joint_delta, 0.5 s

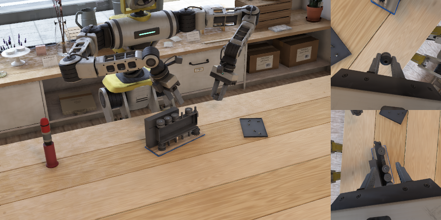R joints 87 37 -80 100 -79 75 -39, 449 -48 961, 0 44 -90, 98 18 9, 54. L joints 90 76 -106 129 -86 62 -20, 321 222 848, -1 -34 -94, -93 -33 13, 29. Torso joints 361. Base. Camera 1830 -756 1752, -79 38 -47, 45 89 -4

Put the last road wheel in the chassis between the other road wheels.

R361525609541585285424500 L468509589345931437442490
